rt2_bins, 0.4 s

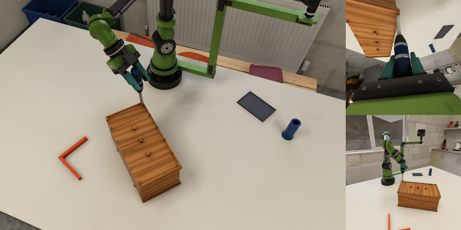R 311 45 301, 9 61 -79, -96 25 8, 38. Camera 871 370 1014, -54 -20 -82, -36 93 1

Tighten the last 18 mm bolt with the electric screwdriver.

0 153 123 123 138 173 128 178
